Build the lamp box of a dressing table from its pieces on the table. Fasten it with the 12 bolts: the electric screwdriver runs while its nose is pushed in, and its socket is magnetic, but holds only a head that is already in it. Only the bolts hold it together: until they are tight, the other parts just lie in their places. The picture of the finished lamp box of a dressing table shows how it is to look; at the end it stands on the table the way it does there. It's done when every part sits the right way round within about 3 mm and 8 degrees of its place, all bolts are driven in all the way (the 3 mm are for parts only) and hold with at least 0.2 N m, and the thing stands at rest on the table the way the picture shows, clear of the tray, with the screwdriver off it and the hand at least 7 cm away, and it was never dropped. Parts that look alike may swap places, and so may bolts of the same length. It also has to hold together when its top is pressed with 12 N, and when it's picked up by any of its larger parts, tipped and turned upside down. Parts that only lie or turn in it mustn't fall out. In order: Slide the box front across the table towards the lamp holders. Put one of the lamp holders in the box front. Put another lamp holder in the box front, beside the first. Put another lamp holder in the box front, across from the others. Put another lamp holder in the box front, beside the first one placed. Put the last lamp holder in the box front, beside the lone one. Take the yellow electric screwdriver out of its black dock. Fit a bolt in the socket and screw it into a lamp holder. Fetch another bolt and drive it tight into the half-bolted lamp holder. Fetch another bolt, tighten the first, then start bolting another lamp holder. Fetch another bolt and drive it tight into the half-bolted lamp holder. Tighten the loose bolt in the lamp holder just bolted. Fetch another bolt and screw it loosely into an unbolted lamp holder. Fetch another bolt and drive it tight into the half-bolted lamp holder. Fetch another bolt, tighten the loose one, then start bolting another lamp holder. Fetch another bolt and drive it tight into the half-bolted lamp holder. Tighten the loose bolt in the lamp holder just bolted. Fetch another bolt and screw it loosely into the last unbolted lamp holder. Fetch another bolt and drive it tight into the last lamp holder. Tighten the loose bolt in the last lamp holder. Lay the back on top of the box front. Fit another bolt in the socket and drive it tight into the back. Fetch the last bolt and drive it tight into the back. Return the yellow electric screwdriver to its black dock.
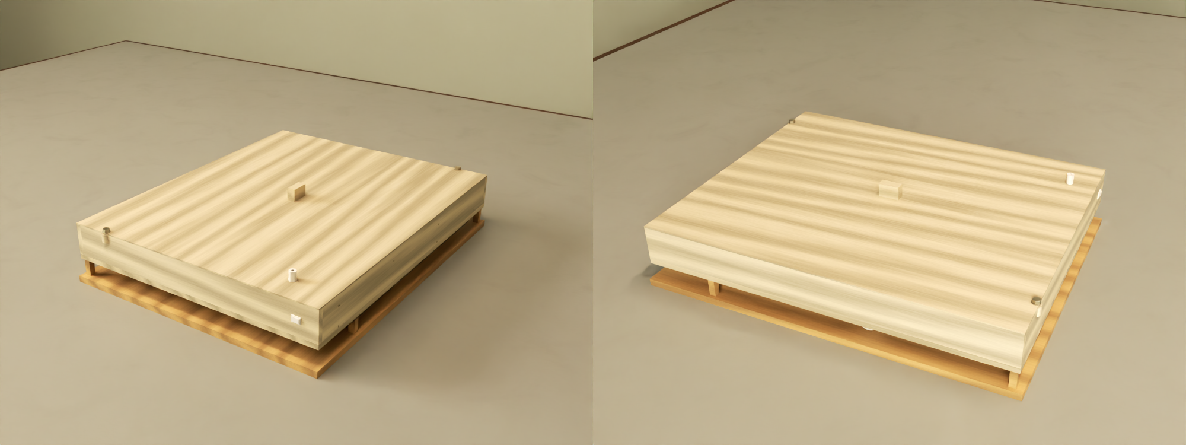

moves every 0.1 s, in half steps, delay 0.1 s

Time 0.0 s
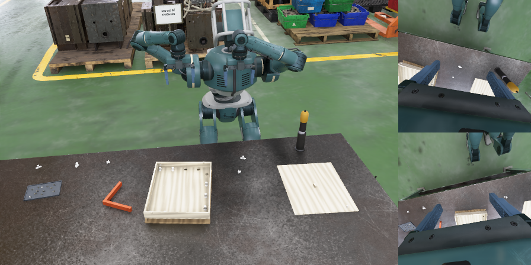C533 R474672633500600498600500508110e424637685 L542674627499600499600501508110e609653638

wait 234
R500496500 L500496500
R500484500e500484500 L500484500e500484500
R500470500e500468500 L500470500e500468500
R500458500e498456499 L500458500e501456498
R500448500e498448499 L500448500e501448498
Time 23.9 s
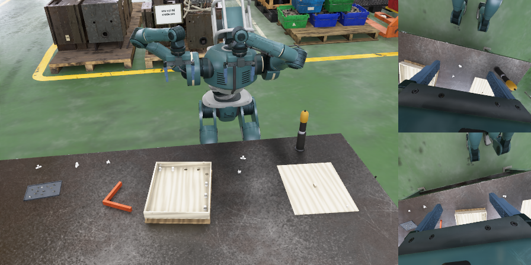C533 R474667633500600497600500508110e424634685 L542669627499600499600501508110e609649638

R500440500e498438499 L500440500e501438498
R500436500e497430501 L500436500e502434496
R500434500e494426499 L500434500e503432495
R500436500e489424494 L500436500e503432490
R500442500e485426494 L500442500e505434487
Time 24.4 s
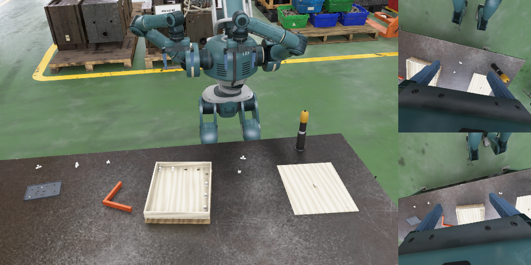C533 R474650633500600498600500508110e426619686 L542652627499600499600501508110e608634639

R500452500e483430493 L500452500e507442483
R500462500e480440492 L500462500e507452481
R500476500e480452492 L498474499e507466481
R500490500e481468493 Le507480483
L500498500
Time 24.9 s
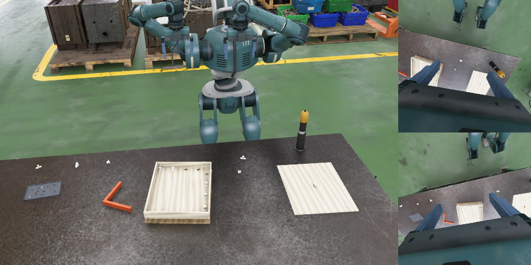C533 R474640633500600498600500508110e426607686 L542641627499600499600501508110e608621639

hold
hold
hold
hold
hold
hold
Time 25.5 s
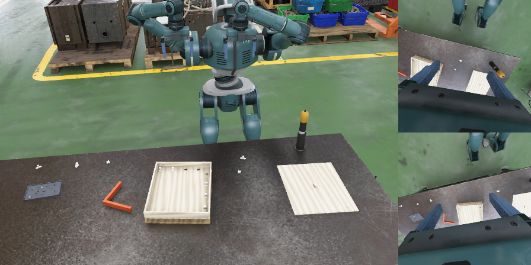C533 R474640633500600497600500508110e425605685 L542641627499600499600501508110e609621638

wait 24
R497500501500502500500
R492502498498506499500
R483502493497512496500
R475504492497518496500e486508511
R467508490497524496500
R461512489497528494500e481518519
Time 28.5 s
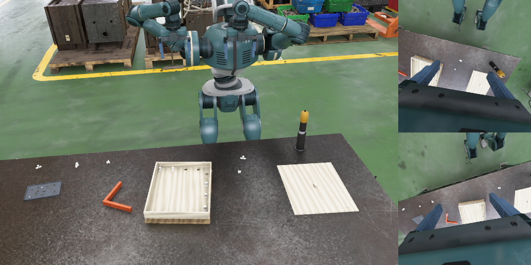C533 R471640632501600496600498500110e422607687 L542641627499600499600501508110e609620638

R455514488497532492500
R448518487496538491500e476530524
R445524485497542489500
R442532486499544488500e475542523
R442540486500544487500
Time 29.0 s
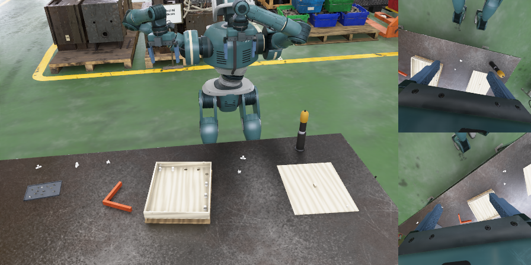C533 R458645628508599491594490468110e416615692 L542641627499600499600501508110e609620638

R443546484502546488500e475550518
R446554483505548487500
R453562482506548485500e478558509
R463572481507546486500
R471576478509544487500e483564493
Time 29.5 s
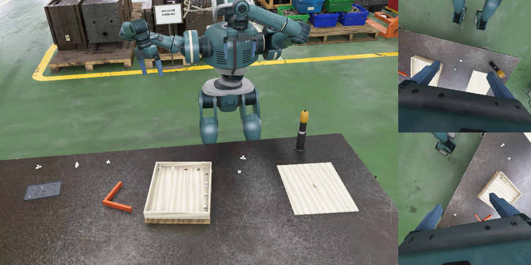C533 R443659624517598489569480430110e409630696 L542641627499600499600501508110e609620638

R481580476511540488500e486570484
R493584474513538489500e490568477
R506586471516536490500
R518584469515532492500
R527582469515528497500e502554458
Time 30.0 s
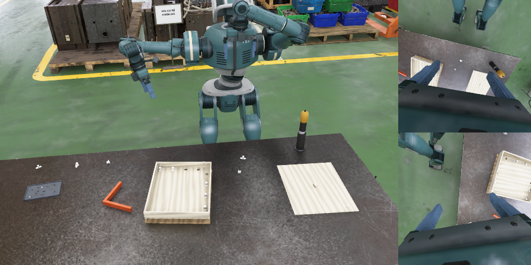C533 R440681617525596492535483408110e406647691 L542641627499600499600501508110e609620638

R534576468513524500500e507550452
R542572468512522502500e511538449 Le498504499
R546566468512518504500e512530446
R550558465512520508500e517524437
R551554466510518512500e520514436
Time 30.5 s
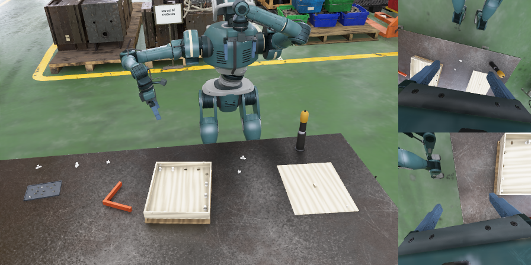C533 R449701609525597499515495401110e408660679 L542642627499600499600501508110e609621638

R546548472507512513500e521510443
R540538476504510513500e521504450
R536532478503510515500e522500453
R532530481502508514500e520496456
R526524480499506515500
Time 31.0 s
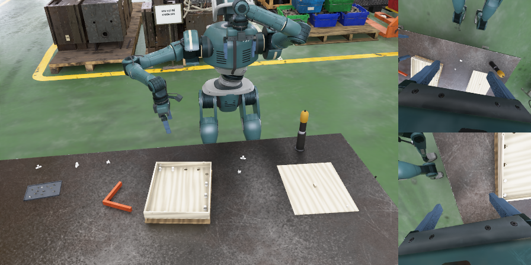C533 R461713601513599503502503400110e414662663 L542641627499600499600501508110e609620638

R521516482497506514500e517492468
R516512486498506512500
R513510489497504510500e514488478
R509508491498502508500
R506506492497502505500
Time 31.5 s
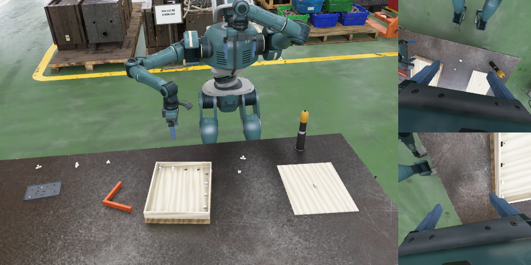C533 R467717597501600501496501400110e418660655 L542641627499600499600501508110e609621638

R505504496498502504500
hold
hold
hold
hold
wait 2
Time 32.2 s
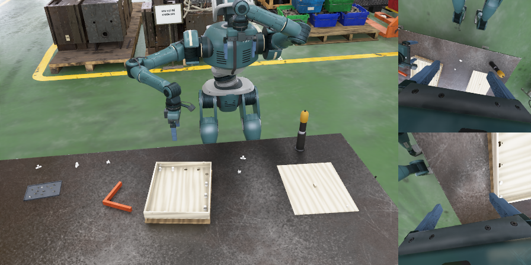C533 R468718596498600500495500400110e420660653 L542641627499600499600501508110e609620638

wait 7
R500500500500500500460 L505506498
R501502498500500500460 L516514499500498500500e525494508
R501502498500500500460e501494498 L536528496500496500500e551486520
R500502500500500500460 L557540494500496500500e573484529
R500502500500500500460 L569550493500494500500e583484536
R500504500500500500460 L573554493500494500500e582496538
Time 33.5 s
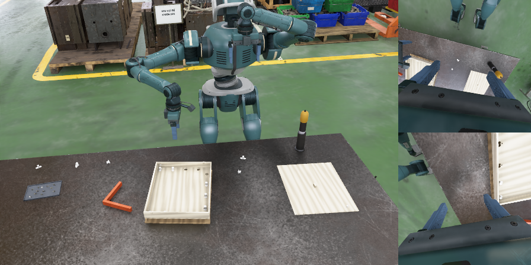C533 R468718596498600500495500400082e420659653 L549647626500600499599501510110e619618641

R498504499500500500460 L574554496500494500500
R498504499500500500461 L574552496500494500500
R500504500 L575550494500494500500
R499504502 L576550492500494500500e566534530
R499504502 L578552493500492500500
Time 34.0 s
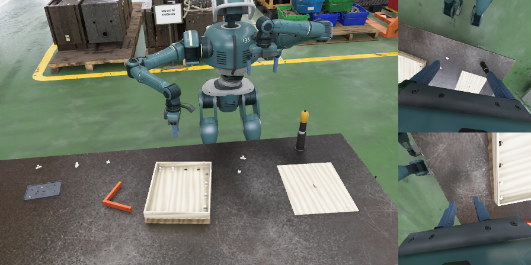C533 R468720596498600500495500400037e420660653 L569661624499600499599501516110e640624649

R500504500 L577554490501492498500
R503504499 L575554489501494498500
R503504499 L574550491500494500500
R502504501 L576550492500494500500
R500504500 L575552494500494500500
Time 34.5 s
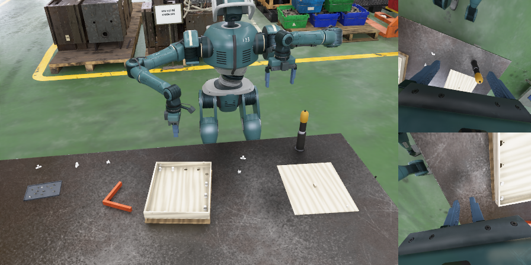C533 R468721596498600500495500400025e420660653 L590676622499600499597501523110e656635659

R501504498 L572552492500494500500e537528546
R501504498 L571548489501494498500
L561540491501494498500
R500502500 L543530495500496500500
R499502502 L524518497498498499500
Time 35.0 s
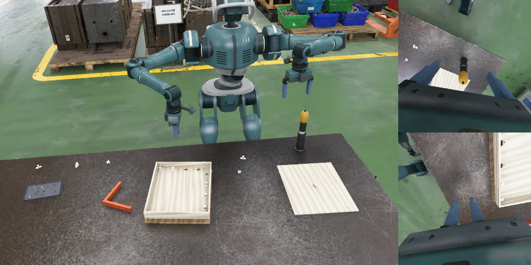C533 R468722595498600500495500400025e420660653 L609689620499600500596501528110e665643671

hold
hold
L500498500
hold
hold
L500500500
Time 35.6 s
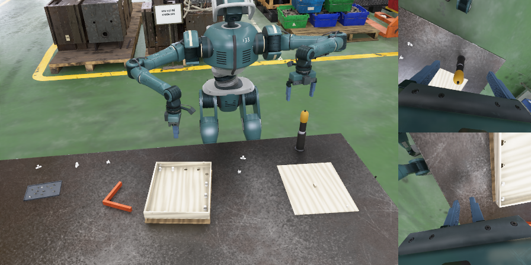C533 R468722596498600500495500400025e420660653 L613691620500600499596501529110e666644673

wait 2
B504500500
B516500500
B532500500
R501504494502500501500 B545500500
R500504496 B551500501
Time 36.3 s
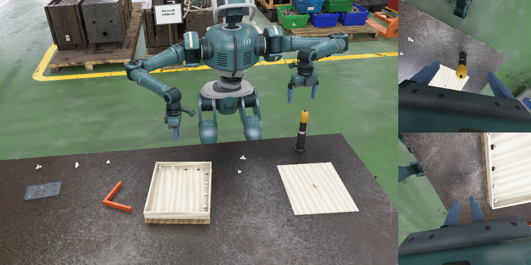C533 R469722587498600500495500400025e420660646 L613691611500600498596501529110e667644666

B548500501
B538500500
B522500500
hold
hold
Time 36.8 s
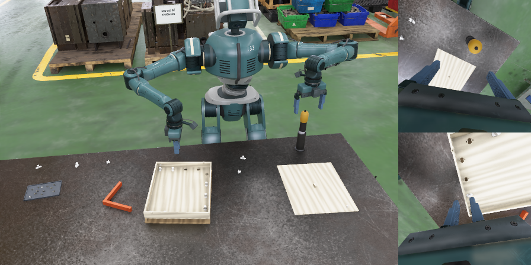C533 R471722566497600501495501400025e422660623 L615692590500600499596501529110e669644644

hold
hold
hold
hold
hold
hold
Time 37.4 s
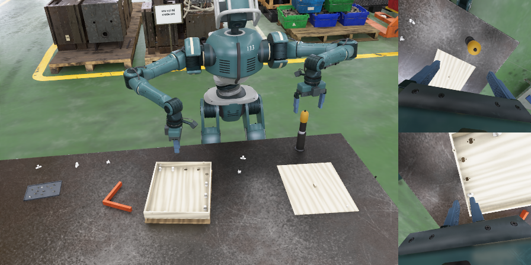C533 R471722567497600500495500400025e422660624 L615691592500600499596501529110e669644645

hold
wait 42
R500510500
R499526502
R499548502
R500568500
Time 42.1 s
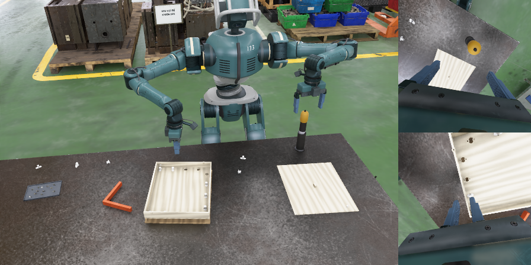C533 R471724567497600500495500400025e422661624 L615691591500600499596501529110e669644645

R500572500500502500500
R502564501
R502546501
R502528501
R503514499
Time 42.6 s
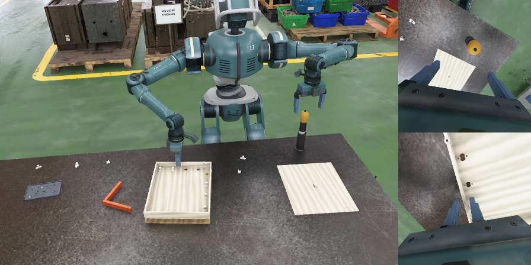C533 R471741567497600501494500400025e424667623 L615691591500600499596501529110e669644645

hold
hold
R500500500500500500476
hold
hold
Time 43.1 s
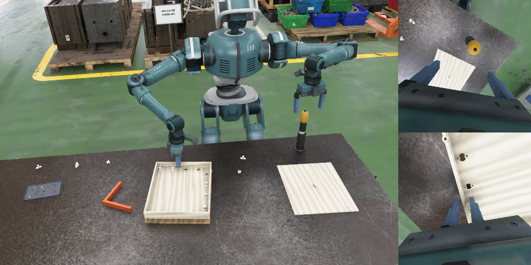C533 R471743567497600501494500400019e425668622 L615691591500600499596501529110e669644645

hold
hold
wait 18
R499500502
R500500509
R499500520
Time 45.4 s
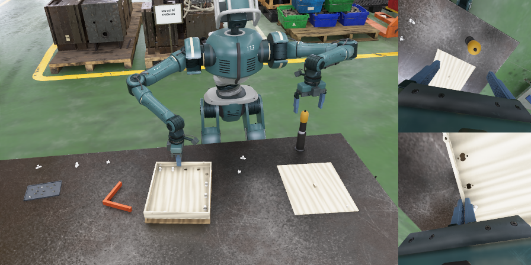C533 R471743567497600500495500400005e425668622 L615691591500600499596501529110e669644645

R497500532
R496500547
R496498559
R495498565
R495498570
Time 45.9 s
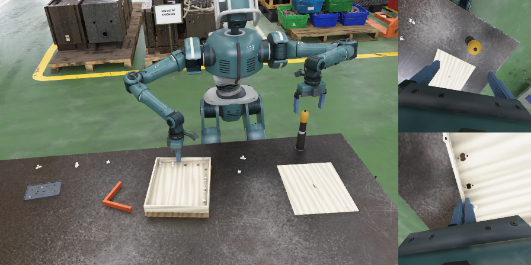C533 R470743577497600500494500400005e421667628 L615691591500600499596501529110e669644645

R496498572
R494498571
R493498571
R495496570
R497496562
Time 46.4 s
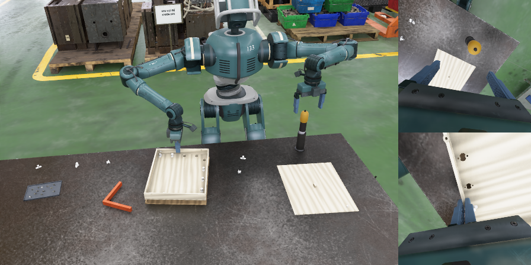C533 R469743595498600500494500400005e414664639 L615691591500600499596501529110e669644645

R500496552
R500496538
R500498527
R498498517
hold
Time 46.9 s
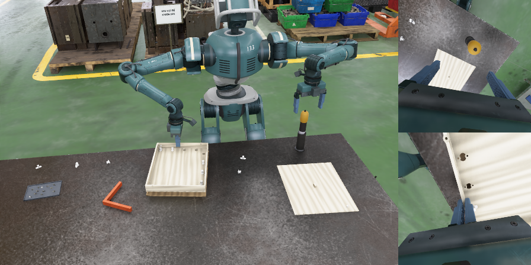C533 R468743605497600500494500400005e411662646 L615691591500600499596501529110e669644645

hold
hold
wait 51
R500498500500500500516
hold
R500498500
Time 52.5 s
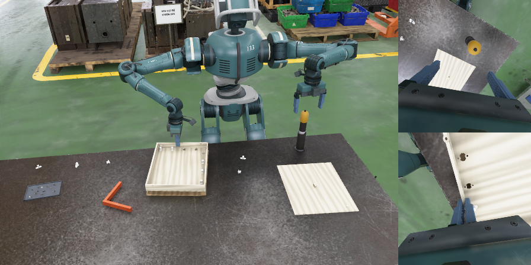C533 R468742606497600500494500400009e411662647 L615691591500600499596501529110e669644645

hold
hold
hold
R500496500
R498482499
R496468498500504500519
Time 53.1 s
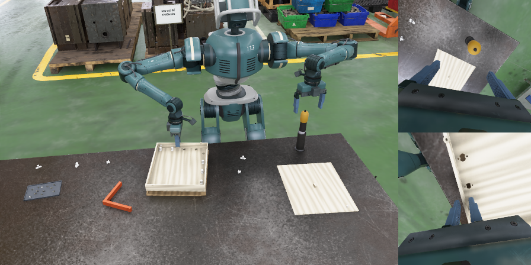C533 R468741606497600501494500400021e411662647 L615691591500600499596501529110e669644645

R497460496500516500500
R498462495500532500500
R496476491500548500500
R493490492500560500500
R492496489500566500500
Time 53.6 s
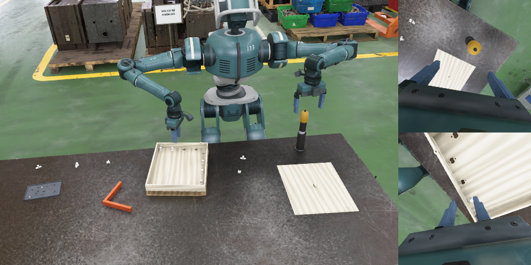C533 R467733604498600501467500406040e410660649 L615691591500600499596501529110e669644645

R492498489500566500500
R491498486500566500500
R491496486500566500500
R490496488500566500500
R492498489500568500500
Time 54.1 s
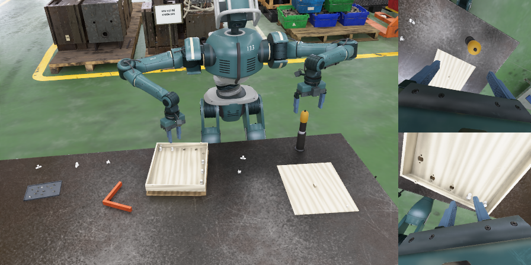C533 R465732601499600502418500443040e410660649 L615691591500600499596501529110e669644645

R490498488500568500500
R490496488500566500500e500492496
R490496488500566500500
R492496489500566500500
R493498492500566500500
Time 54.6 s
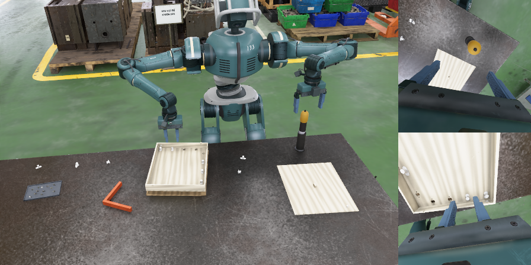C533 R462731597501600502400501503040e410658649 L615691591500600499596501529110e669644645

R491498491500568500500
R489498490500568500500
R489500490500566500500
R491500491500564500500
R493498492500558500500
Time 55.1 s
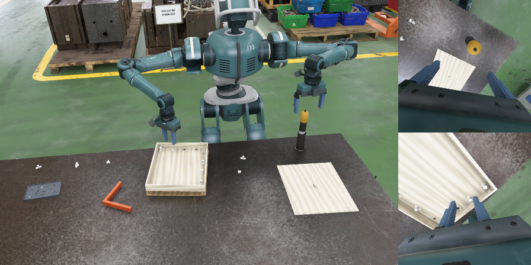C533 R460731595502600502421501562040e410659649 L615691591500600499596501529110e669644645

R494498495500544500500
R496500495500530500500
R498500499
hold
hold
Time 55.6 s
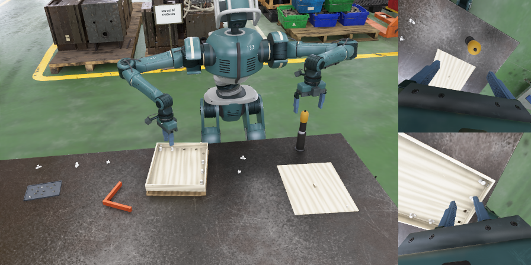C533 R459731594503600501443501582040e410659649 L615691591500600499596501529110e669644645

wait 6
B500498500
B500494500
B500490500
R498500499 B500486500
B500482500
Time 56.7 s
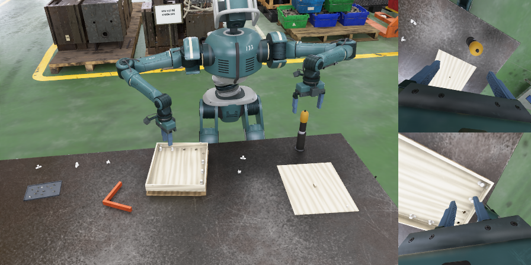C533 R456731593503600501443501582040e408659649 L613691591499600499596501529110e666644645

B500478499
B500474499
B500471500
B500469500
B499467499
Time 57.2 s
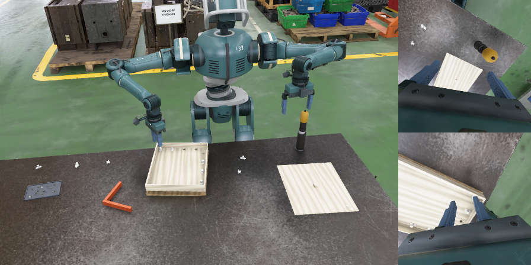C533 R444730592503600501443501582040e395659648 L600691590499600499596501529110e654644644

B499465499
B500463500
B500463500
B500462499
B500462499
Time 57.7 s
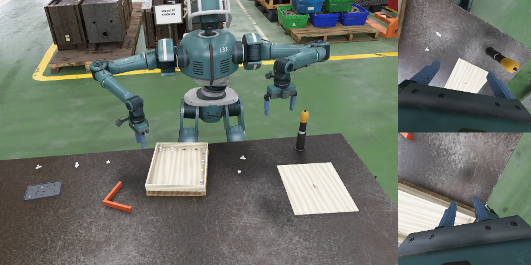C533 R424731591503600501443501582040e376659647 L581691589500600499596501529110e635644642

B500463500
B500464500
B500465499
B500468499
B500470500
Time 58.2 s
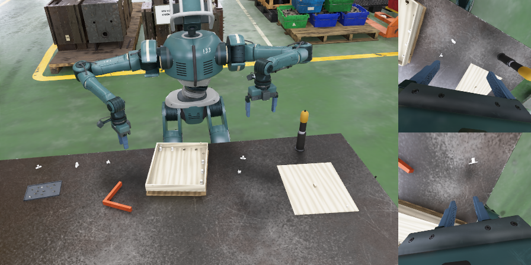C533 R404730590503600501443501582040e356659646 L561691587500600499596501528110e614644640

B500473500
B500476500
B500480499
B500484499
B500488500
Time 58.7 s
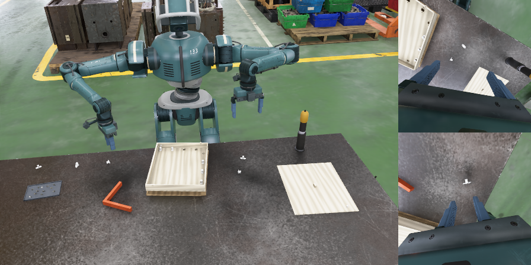C533 R390731589503600501443501582040e342659645 L546691586500600499596501528110e600644639

B500491500
hold
hold
hold
hold
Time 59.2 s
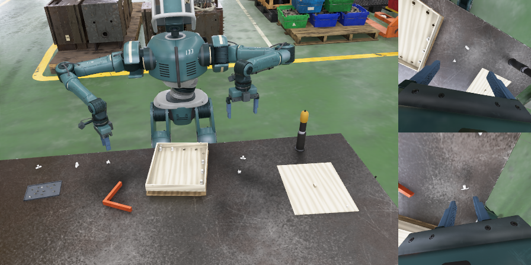C533 R386731589503600501443501582040e338659645 L542691585500600499596501528110e596644638

hold
hold
hold
hold
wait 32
R500506500
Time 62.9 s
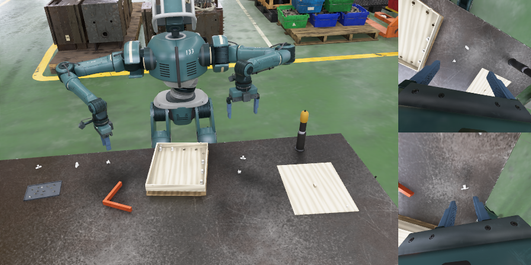C533 R386730589503600501443501582040e338659645 L542691585500600499596501528110e596644638

R500520500
R498540499500502500500
R500564500500504500500
R500576500500504500500
R500572500
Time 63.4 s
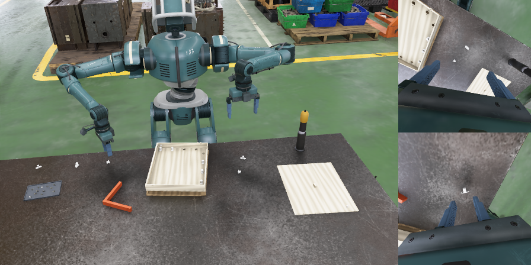C533 R386741589503600501445500583040e339661643 L542691585500600499596501528110e596644638

R500556500
R500538500
R498522499
hold
hold
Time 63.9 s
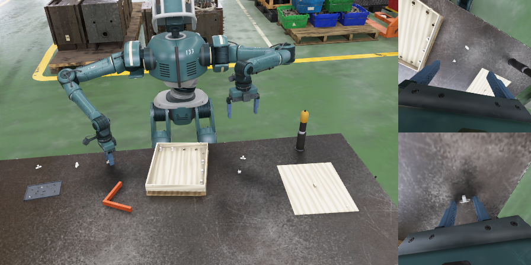C533 R385753588503600501445501584040e340666639 L542691585500600499596501528110e596644638

R500500500500502500496
R500500500
R500500500500500500496
hold
R500500500500500500496
